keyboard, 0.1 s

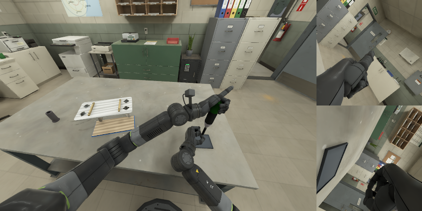R 236 492 330, 93 20 30, -31 0 95, 0, tips 18 41 106, 19 53 108, 7 44 69, -10 41 62, -21 40 56. L 292 271 295, 90 1 -44, -44 11 -89, 0, tips 65 -95 80, 22 -33 66, 5 -36 72, -11 -33 71, -28 -43 75. Base. Head 7 38. Camera 1375, -1 65 76, 100 1 0

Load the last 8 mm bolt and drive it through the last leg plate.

L> s2 e2
